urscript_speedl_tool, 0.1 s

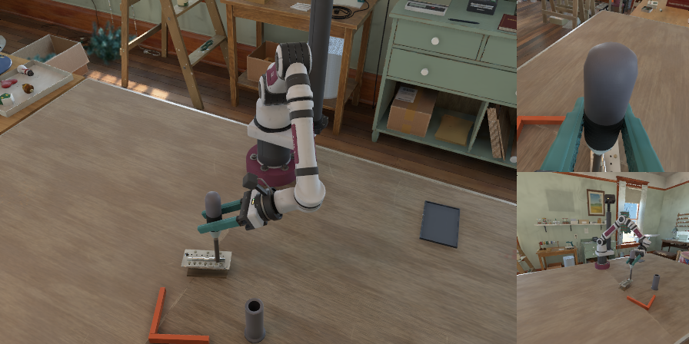R -122 758 687, -90 43 11, 12 1 99, 34. Camera 1718, -1 67 75, 100 1 0

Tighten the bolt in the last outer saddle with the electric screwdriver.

speedl(in_tool([-0.024, -0.003, -0.031, 0.00, 0.00, 0.00]), a=5)
rq_move(254)
